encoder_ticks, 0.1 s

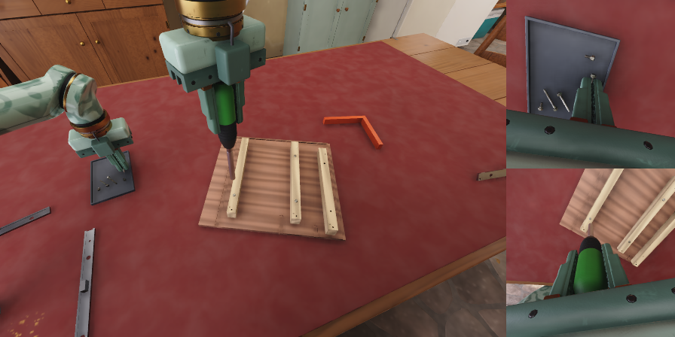R joints 134 12 -96 91 -98 109 12, 489 -5 1000, 0 0 -100, 50 -87 0, 30. L joints 104 39 -100 74 -117 95 24, 630 277 775, 0 1 -100, 31 -95 -1, 2. Torso joints 177. Base. Head -8 50. Camera 219 -10 1204, 64 -9 -77, -13 -99 0
3578,2185,951,3078,935,3290,2182,30,3235,2489,915,2889,715,3124,2326,2,177,0,0,2048,1961,2618

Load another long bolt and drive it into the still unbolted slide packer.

3569,2202,965,3088,939,3278,2205,20,3237,2490,914,2891,715,3127,2326,0,177,0,0,2048,1963,2618
